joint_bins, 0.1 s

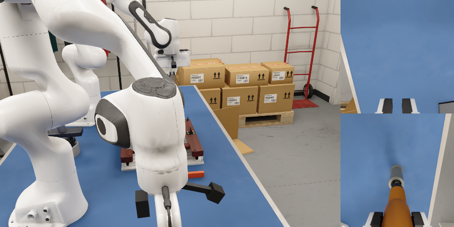R joints -54 -6 5 148 4 37 -52, 352 -694 202, 4 0 -100, 0 -100 0, 35. L joints -49 -6 38 146 6 39 74, 499 450 201, 0 0 -100, -100 0 0, 12. Camera 319 -1138 618, 9 92 -38, 99 -11 -3

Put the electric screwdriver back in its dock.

128 129 128 128 128 126 128 0 128 128 128 128 128 128 128 37
